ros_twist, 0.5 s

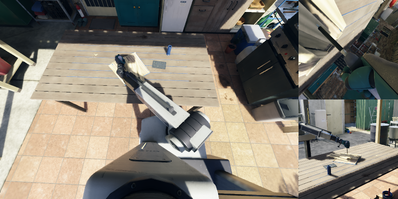R 700 428 166, 92 -37 -14, 35 92 -18, 0, tips 35 65 102, 19 32 74, 5 28 74, -8 26 69, -20 27 70. Base. Camera 10 175 884, 36 1 -93, 3 -100 0

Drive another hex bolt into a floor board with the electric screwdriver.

twist: {linear: {x: -0.012, y: 0.019, z: 0.003}, angular: {x: 0.00, y: 0.00, z: 0.00}}
gripper: {position: 0.000}
thumb: {thumb_x: 0.000, thumb_y: 0.000, thumb_z: 0.000}
index: {index_x: 0.000, index_y: 0.000, index_z: 0.000}
middle: {middle_x: 0.000, middle_y: 0.000, middle_z: 0.000}
ring: {ring_x: -0.002, ring_y: 0.000, ring_z: -0.002}
little: {little_x: 0.000, little_y: 0.000, little_z: 0.000}
cmd_vel: {linear: {x: 0.000, y: 0.000}, angular: {z: 0.000}}
